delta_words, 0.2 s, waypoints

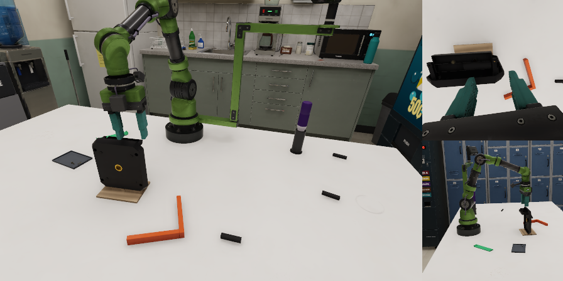R -204 274 550, 7 100 -1, 100 -7 -3, 54. Camera 468, 1 47 89, 100 -3 0

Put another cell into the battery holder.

R right 26 down 1 near 26 ccw 9
